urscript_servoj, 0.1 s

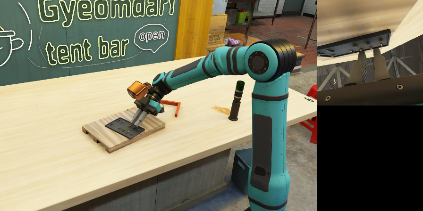R joints -1 9 115 54 81 -125, 633 184 61, -20 79 -57, -97 -24 0, 14. Base. Camera -257 784 725, 68 -56 -47, -60 -80 7
servoj([-0.0111, 0.1498, 2.0137, 0.9396, 1.4059, -2.1844])
rq_move(223)
set_base([0.000, 0.000, 0.0000])

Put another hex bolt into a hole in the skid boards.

servoj([-0.0096, 0.1600, 2.0240, 0.9422, 1.3946, -2.2021])
set_base([0.000, 0.000, -0.0001])
